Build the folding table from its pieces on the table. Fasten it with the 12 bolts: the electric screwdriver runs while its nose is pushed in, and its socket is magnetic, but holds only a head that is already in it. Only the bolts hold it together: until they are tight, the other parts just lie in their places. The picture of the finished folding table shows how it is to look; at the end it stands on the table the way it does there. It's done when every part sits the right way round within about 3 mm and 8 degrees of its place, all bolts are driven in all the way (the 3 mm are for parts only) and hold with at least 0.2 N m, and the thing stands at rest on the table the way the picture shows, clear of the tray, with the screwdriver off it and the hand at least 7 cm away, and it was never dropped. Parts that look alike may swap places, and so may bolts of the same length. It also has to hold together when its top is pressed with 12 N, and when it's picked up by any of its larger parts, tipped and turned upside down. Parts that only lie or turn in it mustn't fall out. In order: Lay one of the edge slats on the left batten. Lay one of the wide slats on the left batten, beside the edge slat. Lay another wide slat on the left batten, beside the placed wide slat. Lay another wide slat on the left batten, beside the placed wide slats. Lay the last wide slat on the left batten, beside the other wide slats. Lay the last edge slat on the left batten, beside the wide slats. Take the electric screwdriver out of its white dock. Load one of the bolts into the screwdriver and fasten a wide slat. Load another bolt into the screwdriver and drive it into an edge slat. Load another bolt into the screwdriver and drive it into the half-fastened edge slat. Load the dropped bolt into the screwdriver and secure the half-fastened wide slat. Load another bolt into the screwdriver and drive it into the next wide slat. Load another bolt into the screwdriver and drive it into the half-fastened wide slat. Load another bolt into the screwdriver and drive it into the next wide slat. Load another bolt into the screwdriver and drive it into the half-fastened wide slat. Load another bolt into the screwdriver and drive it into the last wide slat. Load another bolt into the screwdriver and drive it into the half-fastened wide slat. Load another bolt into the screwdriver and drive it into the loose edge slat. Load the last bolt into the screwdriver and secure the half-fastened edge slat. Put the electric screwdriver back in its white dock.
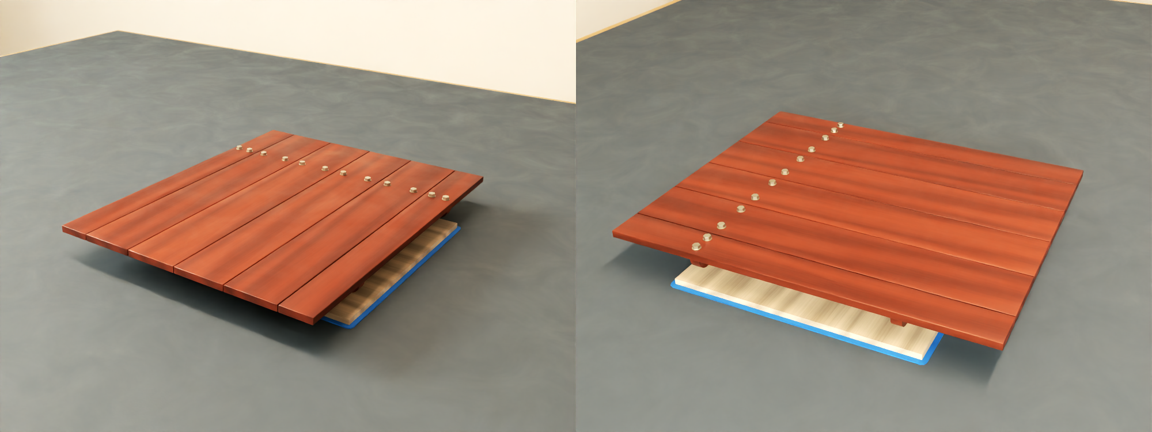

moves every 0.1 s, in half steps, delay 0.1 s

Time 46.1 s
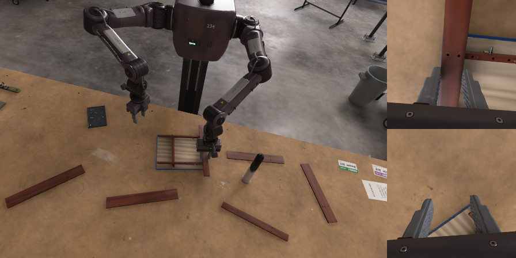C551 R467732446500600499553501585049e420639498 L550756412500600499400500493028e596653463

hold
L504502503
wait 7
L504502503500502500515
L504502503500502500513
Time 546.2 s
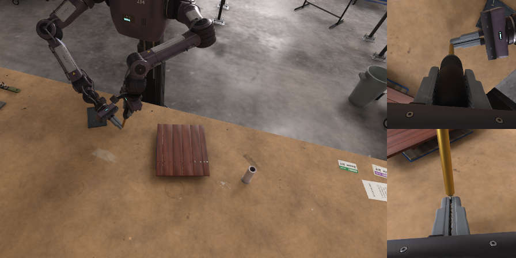C551 R443755449574547452446500416001e352675528 L454715442475595516451473583033e530625474

L503498505493528508500
L503500505493534508500
L499502503489546510500e486486498
L498502501485558511500
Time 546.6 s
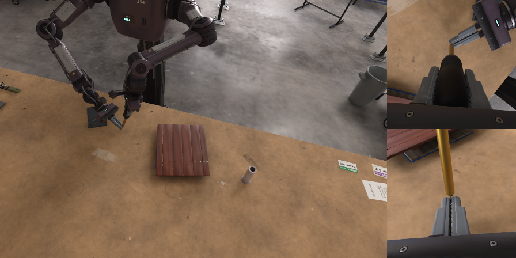C551 R443755449574547452446500416001e352675528 L454716442474595516478478595033e530623474

L499498503482570513500
L500498504480576514500
L500498504479576512500
L500498504480576514500
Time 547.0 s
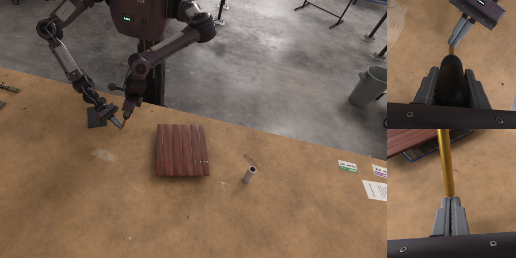C551 R443755449574547452446500416001e352675528 L454716442474595516528491596033e528619475

L502498504480572514500
L502498504483560510500
L502498504490540507500
L502498504495520504500
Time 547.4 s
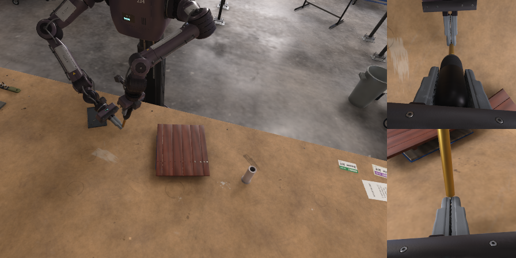C551 R443755449574547452446500416001e352675528 L454716442474595516570507571033e527616475

L500498504498508501500
hold
hold
L501498502
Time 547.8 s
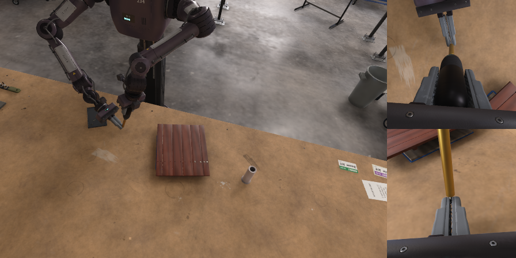C551 R443755449574547452446500416001e352675528 L454716442474595516574509567033e527615475

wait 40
R501498502500500500514
R501498502500500500511
hold
hold
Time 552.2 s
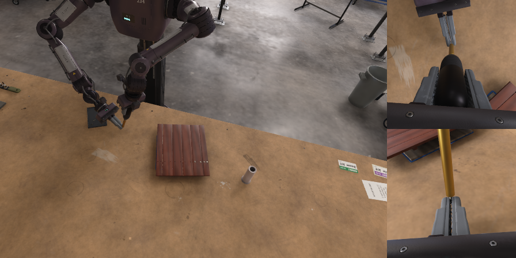C551 R443755449574547452446500416013e352675528 L454716442474595516574509567033e527615475

hold
hold
L501494502
R495496504 L503488501
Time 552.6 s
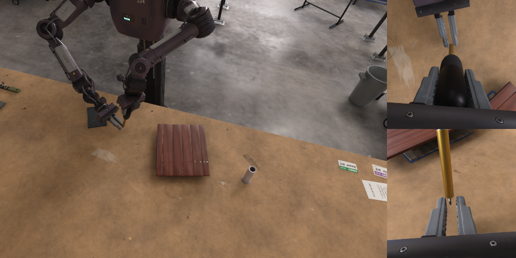C551 R443755449574547452446500416012e352675528 L454716442474595516574509567033e527615475

R491490509 L508480498500496500500
R484480512 L519476493503488496500
R474476521508504503500 L533476487506478493500
R463478535522510510500 L545482479507464490500
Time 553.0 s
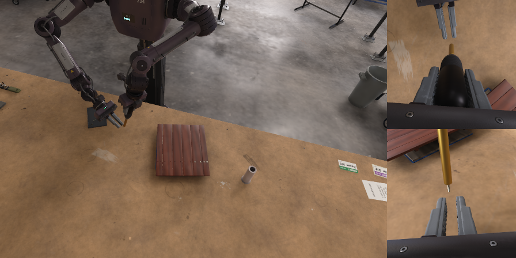C551 R440752451573548452445501417012e348672530 L458712440475596516568505574033e529614476

R452486549536516516500 L554490475507454488500
R442500560550524521500 L561494469509446487500
R435510568559534527500 L566498467509442487500
R427514572561540531500 L570498470508440485500
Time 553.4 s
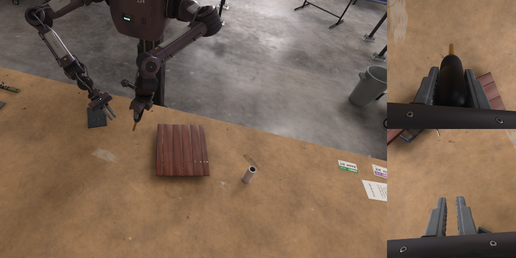C551 R427752464556574463429519432012e340662535 L471711433479597513533495594033e535615477

R423514576559544536500 L568494470508440485500
R417516583557550542500e506474471 L567492469507440486500
R420512579552550544500 L565492469507440486500
R429508566541546540500 L564494472506442489500
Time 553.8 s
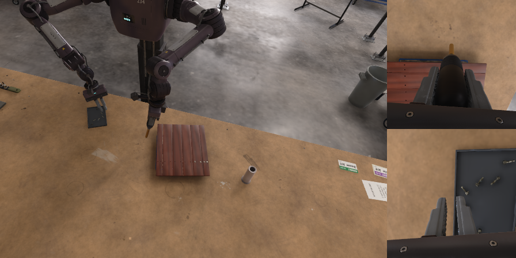C551 R410755481521597485406516471012e340657531 L486710426484598510486488598033e539618478

R444504550530536532500 L562496473504444489500e504504500
R462502536520524524500 L565498474503442488500
R479502521511514515500 L566496471503440488500
R492502511505506506500 L566496471502438490500
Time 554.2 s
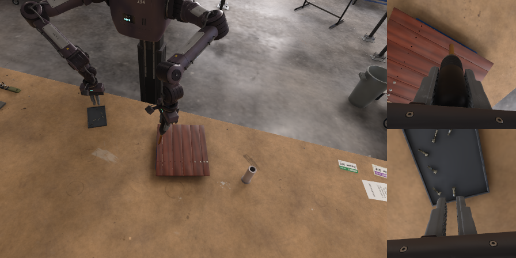C551 R401756489501600499400501492012e343656527 L501710419489599507443488581033e541619479

L568496470502438490500
R499498503501500502500 L568496470501440488500
L565494469499440489500
L562494471498438492500e488510493
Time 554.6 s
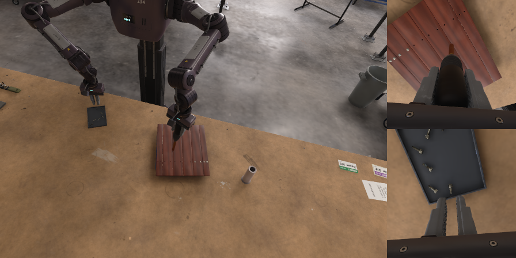C551 R401756489500600500400500493012e344656526 L518710410495600503408494539033e542622479

L560496472498440492500
L556498474498446492500
L548502480497456495500
L535504486497468495500
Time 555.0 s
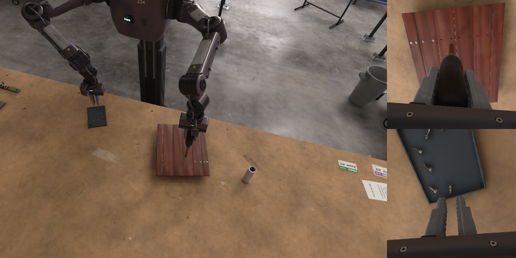C551 R401756489500600500400500493012e344656526 L530711404499600501400499502033e540625477

L522506494498478496500
L506506499
L502504504
hold
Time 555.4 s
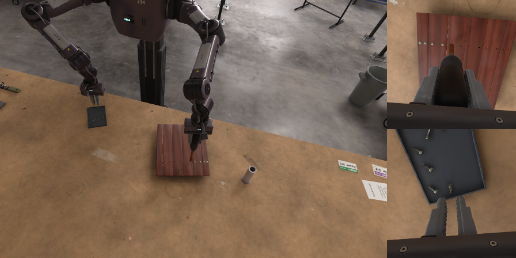C551 R401756489500600500400500493012e344656526 L532713403500600500400500495033e539627476

L498494505500498500500
L498494505
hold
hold
L498496505
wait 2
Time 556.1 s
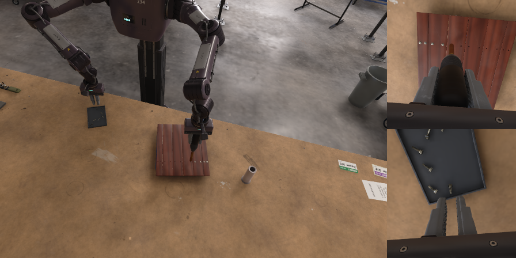C551 R401756489500600500400500493012e344656526 L532713403500600501400500494033e539627476

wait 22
R500502500 L500498509
R501508497500502500500 L501500511
R501514493 L501502511
R499520489499504498500 L499502507
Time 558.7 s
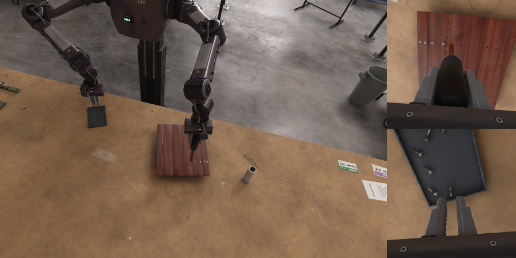C551 R401758488500600500400500494012e345657525 L532714404500600500400500494033e540627477

R498522492 L498500505
R498518496 L498500505
R499514498 L498500505
R498510501 L500500504
